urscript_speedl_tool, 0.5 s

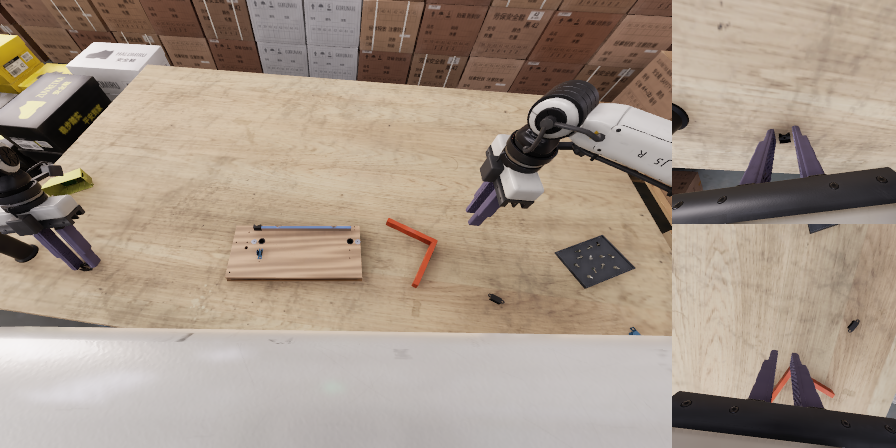R 305 485 319, -1 100 0, -10 0 -99, 22. L -591 575 245, 6 94 -33, 99 0 17, 29. Base. Camera 593, 0 86 52, 100 0 0

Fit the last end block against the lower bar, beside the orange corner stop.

speedl(in_tool([0.000, 0.000, 0.000, 0.00, 0.00, 0.00]), a=5) # right
rq_move(212) # right
speedl(in_tool([0.000, 0.000, 0.000, 0.00, 0.00, 0.00]), a=5) # left
rq_move(210) # left
set_base([0.000, 0.000, 0.000])
